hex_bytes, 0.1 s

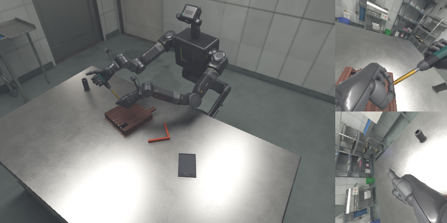R -442 778 1092, -50 9 -86, -64 64 43, 0, tips 65 95 80, 22 43 70, 5 42 70, -12 39 69, -29 46 72. L -298 919 1099, -58 54 61, 61 -21 77, 0, tips 17 -40 106, 19 -52 107, 7 -45 65, -10 -42 57, -22 -42 52. Base. Camera 1059, 0 68 73, 100 -1 0

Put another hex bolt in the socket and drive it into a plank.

800800800800800800FFF800800800800800800800800800800800800800800800800800800800800800FFF800800800800800800800800800800800800800800800800800800
